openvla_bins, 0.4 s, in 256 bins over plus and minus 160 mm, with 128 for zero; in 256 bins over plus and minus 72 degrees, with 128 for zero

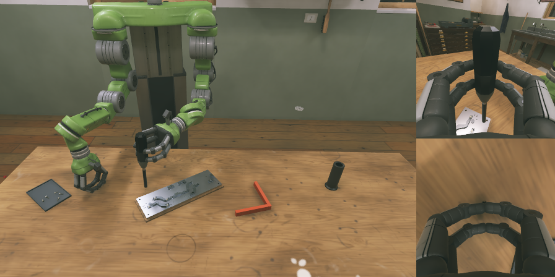R -429 189 984, 12 87 47, -52 46 -72, 0, tips 18 -6 130, 18 5 130, -18 6 130, -18 -6 130. L -209 42 830, -59 53 -61, -81 -39 44, 27, tips 18 21 146, 18 -22 146, -18 -22 146, -18 21 146. Base. Camera 717, 1 -84 -55

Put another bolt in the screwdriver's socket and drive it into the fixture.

130 125 124 113 141 109 0 128 128 128 128 128 128 128 128 128 128 128 128 60 112 127 132 131 141 25 128 128 128 128 128 128 128 128 128 128 128 128 128 128 128
